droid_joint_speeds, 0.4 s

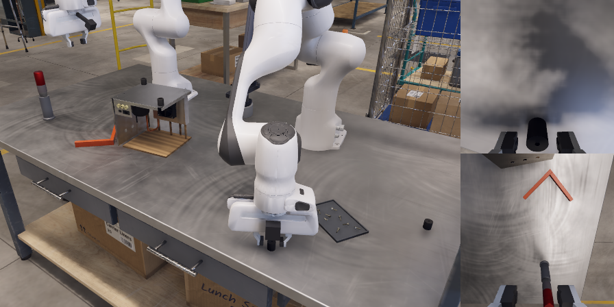R joints 6 -28 -8 147 -4 61 90, 450 -379 1091, 0 0 -100, 100 1 0, 38. L joints 6 39 -20 115 25 30 -2, 630 515 785, 0 1 -100, -50 87 0, 38. Camera 1266 853 1408, -71 -51 -48, -58 81 0

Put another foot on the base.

[0.00, 0.00, 0.00, 0.00, 0.00, 0.00, 0.00, 0.52, 0.00, 0.00, 0.00, 0.01, 0.00, 0.00, 0.00, 1.00]
